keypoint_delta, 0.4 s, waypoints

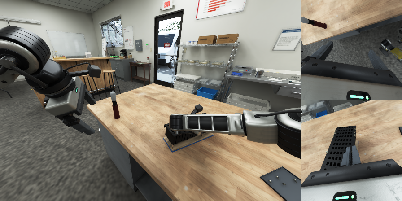R 260 353 417, 75 46 48, 57 -5 -82, 6. L -198 192 275, 11 91 41, 31 36 -88, 108. Base. Camera 481, 0 45 89, 100 0 0

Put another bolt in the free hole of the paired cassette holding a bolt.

R499501502503500496497501504 L500500500 B500500500
